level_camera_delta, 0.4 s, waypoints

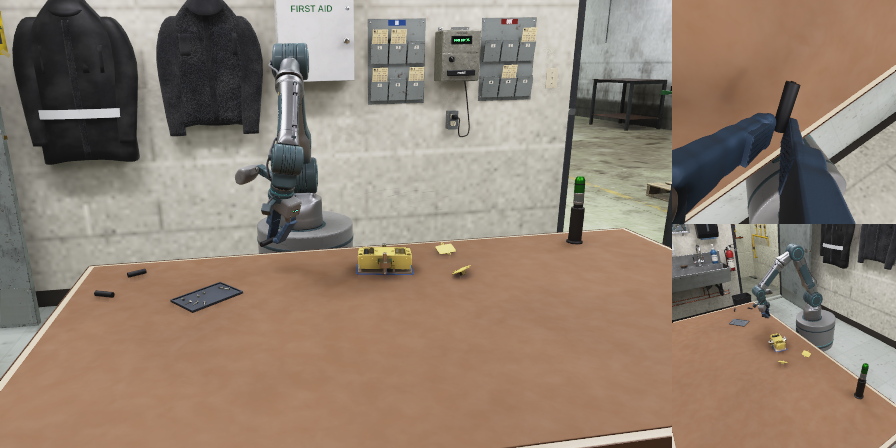R -184 462 1460, -22 92 31, -72 -37 59, 11. Base. Camera 550, -1 28 96, 100 2 0

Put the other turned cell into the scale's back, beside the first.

R662489486526455492495
